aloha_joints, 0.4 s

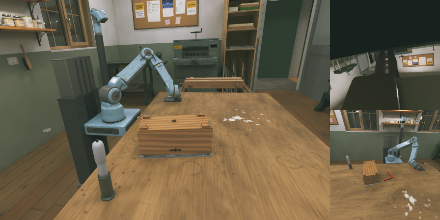R joints -63 54 -46 118 94 88 12, 473 371 17, 13 80 -59, -99 16 0, 6. Torso joints 404. Base. Camera 661 -1092 479, -20 91 -35, 98 19 -5
[-1.091, 0.945, -0.794, 2.067, 1.635, 1.534, 0.210, 0.09, 0.404, 0.000, 0.000, 0.000]

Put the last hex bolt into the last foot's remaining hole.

[-1.097, 0.916, -0.818, 2.069, 1.594, 1.521, 0.236, 0.07, 0.404, 0.000, 0.000, 0.000]
